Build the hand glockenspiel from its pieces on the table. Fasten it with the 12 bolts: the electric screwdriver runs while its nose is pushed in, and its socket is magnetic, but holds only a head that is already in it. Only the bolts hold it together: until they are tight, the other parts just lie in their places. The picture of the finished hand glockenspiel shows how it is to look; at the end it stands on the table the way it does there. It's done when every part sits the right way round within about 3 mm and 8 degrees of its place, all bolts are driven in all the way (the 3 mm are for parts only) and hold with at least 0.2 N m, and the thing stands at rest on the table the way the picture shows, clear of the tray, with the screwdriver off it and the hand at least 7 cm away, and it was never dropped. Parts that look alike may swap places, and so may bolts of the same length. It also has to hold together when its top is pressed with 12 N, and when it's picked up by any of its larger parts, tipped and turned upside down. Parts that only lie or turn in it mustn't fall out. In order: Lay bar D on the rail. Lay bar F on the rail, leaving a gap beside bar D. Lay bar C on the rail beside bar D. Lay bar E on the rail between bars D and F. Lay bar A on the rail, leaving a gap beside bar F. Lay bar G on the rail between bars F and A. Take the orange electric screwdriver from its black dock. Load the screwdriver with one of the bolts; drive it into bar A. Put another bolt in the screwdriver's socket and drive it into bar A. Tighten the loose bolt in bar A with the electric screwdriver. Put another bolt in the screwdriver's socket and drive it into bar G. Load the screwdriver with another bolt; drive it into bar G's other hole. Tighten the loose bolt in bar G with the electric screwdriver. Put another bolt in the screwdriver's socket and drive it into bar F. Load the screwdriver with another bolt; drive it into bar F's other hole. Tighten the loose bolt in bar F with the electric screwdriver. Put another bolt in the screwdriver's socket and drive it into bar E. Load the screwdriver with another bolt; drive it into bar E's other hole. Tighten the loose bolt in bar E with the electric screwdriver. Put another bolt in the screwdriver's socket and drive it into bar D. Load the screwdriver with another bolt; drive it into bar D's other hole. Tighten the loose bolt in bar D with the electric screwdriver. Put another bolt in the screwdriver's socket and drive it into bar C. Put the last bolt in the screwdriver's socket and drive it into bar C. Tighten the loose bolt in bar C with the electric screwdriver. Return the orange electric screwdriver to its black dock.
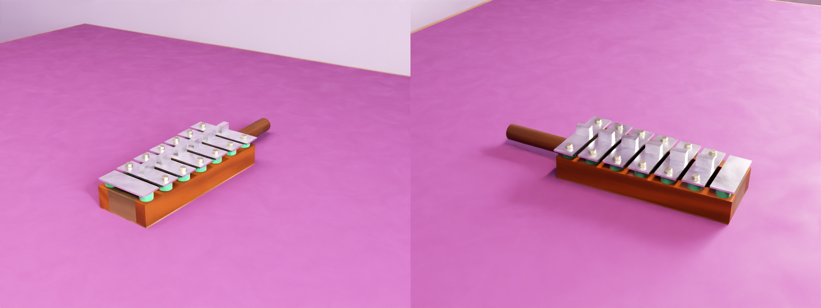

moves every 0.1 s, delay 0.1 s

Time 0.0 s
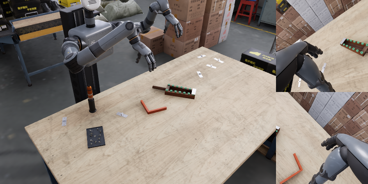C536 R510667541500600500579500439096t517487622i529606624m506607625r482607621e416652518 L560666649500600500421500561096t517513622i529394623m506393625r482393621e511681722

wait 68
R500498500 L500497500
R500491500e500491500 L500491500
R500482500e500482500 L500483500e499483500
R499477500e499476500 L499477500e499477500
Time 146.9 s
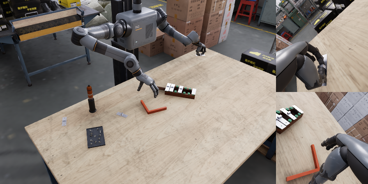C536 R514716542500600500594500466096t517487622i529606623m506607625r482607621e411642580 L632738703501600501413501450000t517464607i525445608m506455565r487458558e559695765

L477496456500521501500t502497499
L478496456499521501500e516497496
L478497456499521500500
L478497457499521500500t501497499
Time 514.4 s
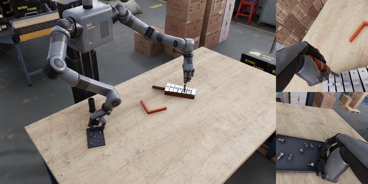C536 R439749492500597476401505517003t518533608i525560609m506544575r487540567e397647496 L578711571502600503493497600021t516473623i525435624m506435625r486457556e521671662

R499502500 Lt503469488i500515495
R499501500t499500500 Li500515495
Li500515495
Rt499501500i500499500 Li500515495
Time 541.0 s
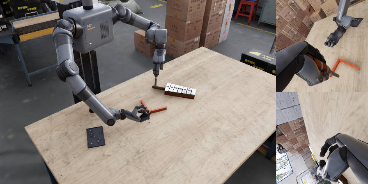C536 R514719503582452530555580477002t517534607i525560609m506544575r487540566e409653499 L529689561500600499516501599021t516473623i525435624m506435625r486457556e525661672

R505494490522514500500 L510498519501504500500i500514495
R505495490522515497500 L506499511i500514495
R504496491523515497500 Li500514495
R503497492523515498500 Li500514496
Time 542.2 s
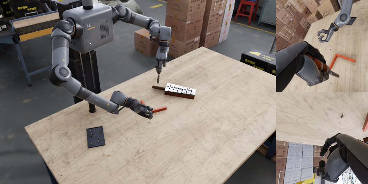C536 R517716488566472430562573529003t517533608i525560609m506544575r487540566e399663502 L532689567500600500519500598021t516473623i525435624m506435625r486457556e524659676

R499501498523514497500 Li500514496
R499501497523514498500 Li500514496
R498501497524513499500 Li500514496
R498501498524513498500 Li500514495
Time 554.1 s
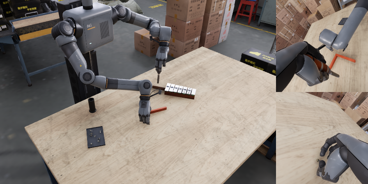C536 R514748506516599498477502403003t517533608i525560609m506544575r487540566e423687536 L532689567500600500519500598021t516473623i525435624m506435625r486457556e524659676

R499507500501500491500 Li500514496
R499507500 Li500514495
R500505501 Li500514495
Li500514495
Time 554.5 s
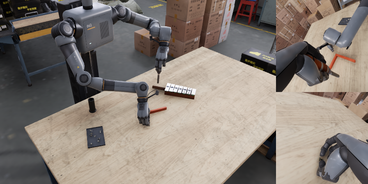C536 R515750506524597499477505403002t517533607i525560609m506544575r487540566e420688536 L532689567500600500519500598021t516473623i525435624m506435625r486457556e525659676

R499502500 Li500514495
Li500514495
R499502500500500500500t500499501 Li500514496
R499501500 Li500514496
Rt500501500i500499500 Li500514496
Rt500503499i500497499m500500498r500500499 Li500514495
Rt501505498i500496498m500500497r500500497 Li500514495
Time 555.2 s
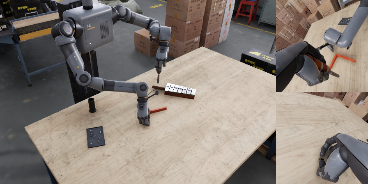C536 R514750506524597499477505403001t517534607i525559609m506544575r487540566e419689536 L532689567500600500519500598021t516473623i525435624m506435625r486457556e524659676

R500501500 Li500514495
R500501500i500498499m500500497r500500497 Li500514495
Rm500500497r500500497 Li500514496
Rt500500501i500500501m500500497 Li500514496
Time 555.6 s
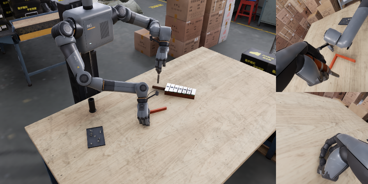C536 R514751506524597499477505403000t518538605i525556607m506544571r487540562e419688536 L532689567500600500519500598021t516473623i525435624m506435625r486457556e525659676

Rm500500497r500500497 Li500514496
R500501500t499499501m500500497r500501498 Li500514495
Rt499498501m500500499r500501499 Li500514495
Ri500501501m500500501r500500501 Li500514495
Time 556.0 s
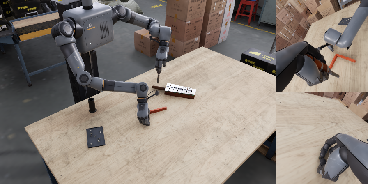C536 R514751506524597499477505403000t518538606i525556607m506544567r487541560e419688536 L532689567500600500519500598021t516473623i525435624m506435625r486457556e525659676

Rm500500503r500500503 Li500514495
Rt500501500i500499500 Li500514495
Rt500502500i500498500m500500499r500500499 Li500514496
Rm500500497 Li500514496
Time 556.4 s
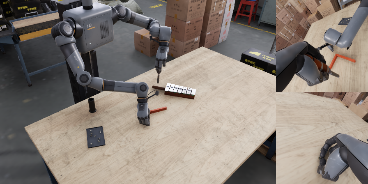C536 R514751506524597499477505403000t518538606i525555607m506544570r487541562e419688536 L532689567500600500519500598021t516473623i525435624m506435625r486457556e525659676

Rt500502500i500498500r500500497 Li500514496
Rt500502500m500500497r500501497 Li500514495
Rt500502500i500498500m500500497 Li500514495
Rr500501498 Li500514495
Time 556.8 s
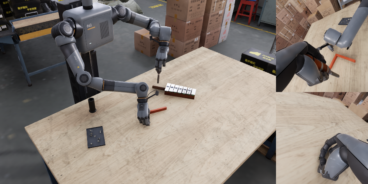C536 R514751506524597499477505403000t518540606i525554608m506544566r487542558e419688536 L532689567500600500519500598021t516473623i525435624m506435625r486457556e525659676

R500501501 Li500514495
Rm500500501r500500501 Li500514496
Ri500498499 Li500514496
Li500514496
Li500514495
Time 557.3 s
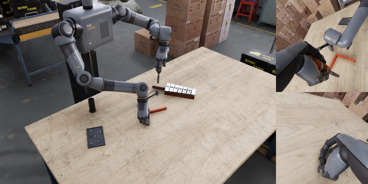C536 R514751506524597499477505403000t518540606i525554608m506544566r487542559e419688536 L532689567500600500519500598021t516473623i525435624m506435625r486457556e525659676

Li500514495
Li500514495m499516493
Li500514495
Re509520570 Li500514495
Li500514495
Rt500502500i500497499 Li500514495
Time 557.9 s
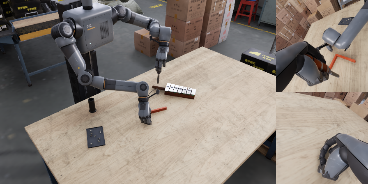C536 R516750506525597500478506403000t518540606i525554608m506544566r487542559e422693552 L532689567500600500519500598021t516473623i525435624m506435625r486457556e525659676

Ri500498499 Li500514496
Li500514496
Ri500497499 Li500514496
Li500514495
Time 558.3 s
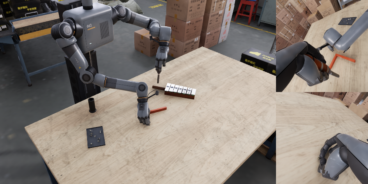C536 R515751506524597499477505403000t517540606i525554608m506544566r487542559e422693554 L532689567500600500519500598021t516473623i525435624m506435625r486457556e525659676

Li500514495
Li500514495
Li500514495
Li500514495
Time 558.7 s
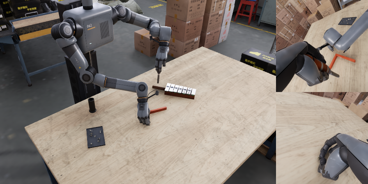C536 R515750506524597499477505403000t517540606i525553608m506544566r487542559e422693554 L532689567500600500519500598021t516473623i525435624m506435625r486457556e525659676

Li500514495
Li500514495
Li500514495
Li500514495
Li500514496
Li500514496
Li500514495
Li500514495
Li500514495
Li500514495
Li500514495
Li500514495
Li500514496
Li500514496
Li500514495
Li500514495
Ri500497498 Li500514495
Rt501502500 Li500514495
Li500514495
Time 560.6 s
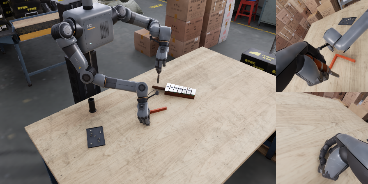C536 R515750506524597499477505403000t517540606i525553608m506544566r487542559e422693554 L532689567500600500519500598021t516473623i525435624m506435625r486457556e525659676

R499501499 Li500514495
Re498499496 Li500514496
R499500499 Li500514496
Re498499493 Li500514495
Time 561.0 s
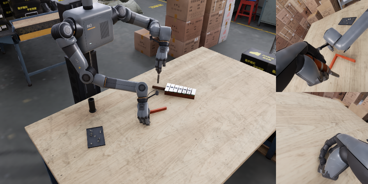C536 R514750506524597499477505403000t518540607i525553608m506544566r487542559e421693553 L532689567500600500519500598021t516473623i525435624m506435625r486457556e525659676

Li500514495
R499499500e498499493 Li500514495
R500497501 Li500514495
R500494500e498499493 Li500514495
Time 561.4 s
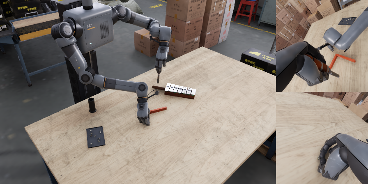C536 R514750506524597499477505403000t518540607i525554608m506544566r487542559e421693550 L532689567500600500519500598021t516473623i525435624m506435625r486457556e525659676

R501487499500499499500t501502499e496499489 Li500514495
R503480498501499498500e495498485 Li500514496
R511476493502496494500e495495479 L497498496500499500500i500514496
R520476488504492489500e495492471 L494498490500498500500i500514495
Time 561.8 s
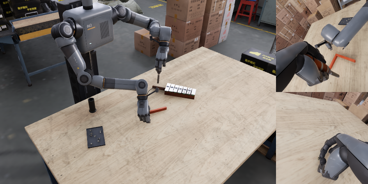C536 R517742505529596501480507402000t518540607i525554608m506544566r487542559e419692543 L532689566500600500519500598021t516473623i525435624m506435625r486457556e525659676

R526474483506489486500e495489468 L490498483500497499500i500514495
R530471479507487484500 L487497477500496499500i500514495
R533470477509486482500 L483496470500494499500i500514495
R533470477511486481500 L480495465500493499500i500514495
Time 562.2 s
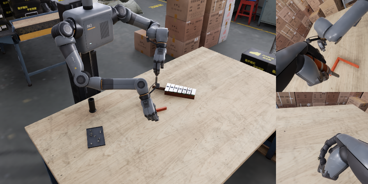C536 R530730497548586518502520402000t518540607i525554608m506544566r487542559e418687532 L527688556501600500512499599021t516473623i525435624m506435625r486457556e526662667

R528472479514485481500 L478495462500492499500i500514495
R521475482515484480500 L476495461501492499500i500514496
R509482488516483480500 L475494460500492499500i500514496
R495489495517483480500 L475494460500492499500i500514495
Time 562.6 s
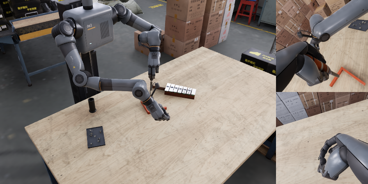C536 R540720491561563549532536413000t518540607i525553608m506544566r487542559e419682525 L517686539502600502500498600021t516473623i525435624m506435625r486457556e527665648

R479499503518483481500 L476494461500492499500i500514495
R466508510518484482500 L478494463500493499500i500514495
R458513515517485485500 L481498469500494499500i500514495
R455516519516486488500 L485502475500495500500i500514495
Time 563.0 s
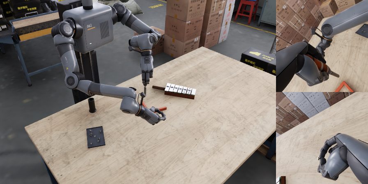C536 R528721496558531575561544435000t518540607i525553608m506544566r487542559e407685523 L507685523503600503489497599021t516473623i525435624m506435625r486457556e524665629

R455518520516487489500 L491506485500497500500i500514495
R457518520516487490500 L497510495i500514496
R461516520515488492500 L500508500499499500500i500514496
R465514520513490493500 Li500514496
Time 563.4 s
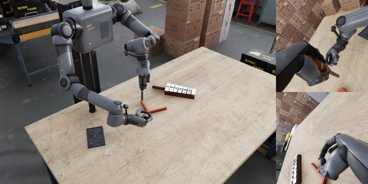C536 R509727505546504589577547458000t518540607i525553608m506544566r487542559e400689526 L505688519502600503486497599021t516473623i525435624m506435625r486457556e522666625

R476509522510492495500 Li500514495
R489503524507494497500 Li500514495
R499497522 Li500514495
R503496518 Li500514495
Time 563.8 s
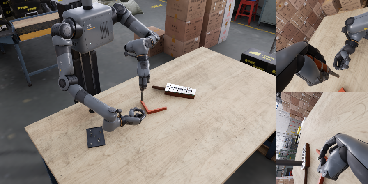C536 R503728514538492592583547469000t518540607i525553608m506544566r487542559e397692530 L505688519502600503486497599021t516473623i525435624m506435625r486457556e522666626

R502497510 Li500514495
R500499504501500500500 L500499500i500514495
Li500514496
Li500514496
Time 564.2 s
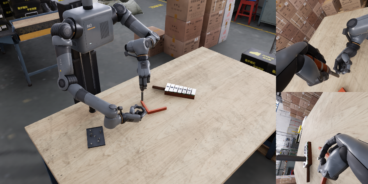C536 R503728517538492592583547470000t518540607i525553608m506544566r487542559e396693532 L505688519502600503486497599021t516473623i525435624m506435625r486457556e522666626

Li500514496
Li500514495
Li500514495
Li500514495
Li500514495
R500500500 Li500514495
Lt504469488i500514495
Li500514496
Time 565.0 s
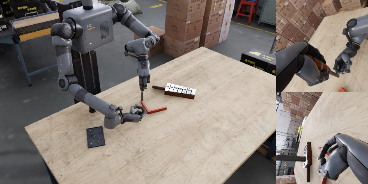C536 R503728517538492592583547470000t518540607i525553608m506544566r487542559e396692532 L505688519502600503486497599021t516473623i525435624m506435625r486457556e522666626

Li500514496
Li500514496
Li500514495
Li500514495
Li500514495
Li500514495
Li500514495
Li500514496
Li500514496
Li500514496
Li500514495
Li500514495
Li500514495
Li500514495
Li500514495
Li500514496
Li500514496
Li500514496
Li500514495m499517492
Li500514495
Li500514495
Li500514495
Li500514495
Li500514496
Li500514496
Li500514496
Li500514495
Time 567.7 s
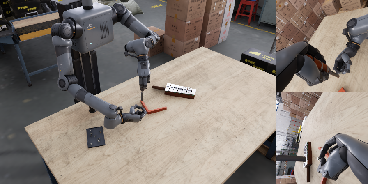C536 R503728517538492592583547470000t518540607i525553608m506544566r487542559e396692532 L505688519502600503486497599021t516473623i525435624m506435625r486457556e522666626

Li500514495
Li500514495
Li500514495
Li500514495
Li500514496
Li500514496
Li500514496
Li500514495
Li500514495
Li500514495
Li500514495
Li500514495
Li500514496
Li500514496
Li500514496
Li500514495
Li500514495
Li500514495
Li500514495
Li500514495
L499500500i500514496
L498503497i500514496
L496506495i500514496
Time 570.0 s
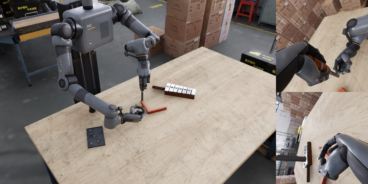C536 R503728517538492592583547470000t518540607i525553608m506544566r487542559e396692532 L505689519502600503486497599021t516473623i525435624m506435625r486457556e522666625

L495508493i500514495
L495510493499500499500i500514495
L497510496i500514495
L499509499i500514495
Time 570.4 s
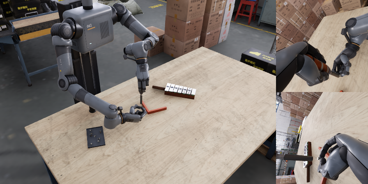C536 R503728517538492592583547470000t518540607i525553608m506544566r487542559e396692532 L503693516503600503486498599021t516473623i525435624m506435625r486457556e520667624

L499506500i500514495
L500503500i500514496
R500499500 Li500514496
L501500500i500514496
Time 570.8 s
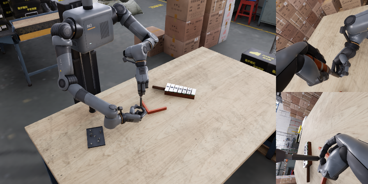C536 R503728517538492592583547470000t518540607i525553608m506544566r487542559e396692532 L503696515503600502486498599021t516473623i525435624m506435625r486457556e520668624

L501500501i500514495
L501500502i500514495
L499500503i500514495
L498500502i500514495
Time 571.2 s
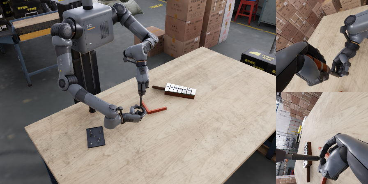C536 R503728517538492592583547470000t518540607i525553608m506544566r487542559e396692532 L504695516503600502486498599021t516473623i525435624m506435625r486457556e520668625

L497500500i500514496
L497500499i500514496
L499499498i500514496
L501499498i500514495
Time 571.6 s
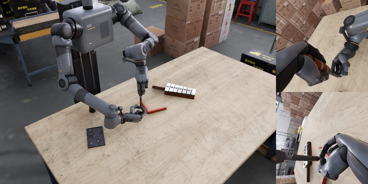C536 R503728517538492592583547470000t518540607i525553608m506544566r487542559e396692532 L503695516503600502486498599021t516473623i525435624m506435625r486457556e520668624

L502500499i500514495
L502499500i500514495
L501499502i500514496
L500499502500502500500i500514496
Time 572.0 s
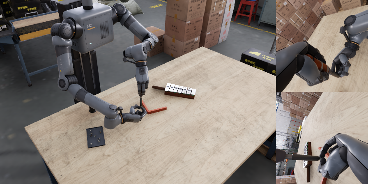C536 R503727517538492592583547470000t518540607i525553608m506544566r487542559e396692532 L503695515503600502486498599021t516473623i525435624m506435625r486457556e520668624

L499499501500508500500i500514496
L499500501500515500500i500514495
L500500501500524500500i500514495
L500499501500530500500i500514495
